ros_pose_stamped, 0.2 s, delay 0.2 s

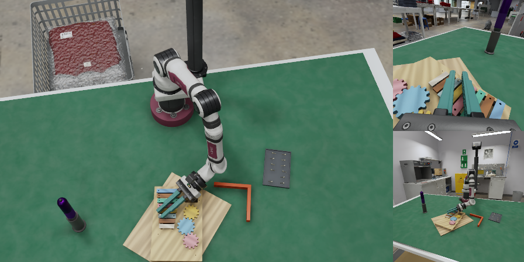R 441 -91 58, 45 -84 -31, -88 -47 -1, 13. Camera 978 -49 1504, -50 7 -87, 16 99 -1
pose: {position: {x: 0.4410, y: -0.0908, z: 0.0581}, orientation: {x: 0.693, y: -0.418, z: 0.506, w: 0.298}}
gripper: {position: 0.0132}

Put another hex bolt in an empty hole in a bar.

pose: {position: {x: 0.4275, y: -0.0338, z: 0.0803}, orientation: {x: 0.705, y: -0.494, z: 0.441, w: 0.255}}
gripper: {position: 0.0192}
